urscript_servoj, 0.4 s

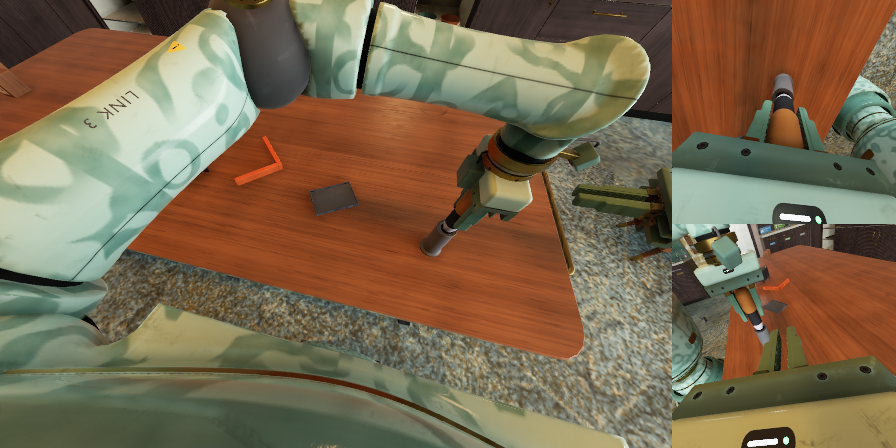R joints 42 80 -38 97 -44 75 -112, 486 -316 193, 22 94 -27, 97 -22 1, 10. L joints 111 -14 -96 75 131 -101 29, 439 -148 149, 0 0 -100, -100 0 0, 34. Torso joints 225. Base. Head 14 60. Camera 181 16 481, 48 12 -87, 24 -97 0
servoj([0.7400, 1.4006, -0.6652, 1.6882, -0.7693, 1.3018, -1.9519]) # right
rq_move(232) # right
servoj([1.9417, -0.2401, -1.6748, 1.3012, 2.2847, -1.7706, 0.5019]) # left
rq_move(176) # left
set_torso([0.225])
set_base([0.000, 0.000, 0.0000])
set_head([0.2449, 1.0518])

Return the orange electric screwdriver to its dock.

servoj([0.7379, 1.3994, -0.6651, 1.6853, -0.7658, 1.3045, -1.9573]) # right
servoj([1.9141, -0.2438, -1.6875, 1.2964, 2.2531, -1.7522, 0.4933]) # left
rq_move(254) # left
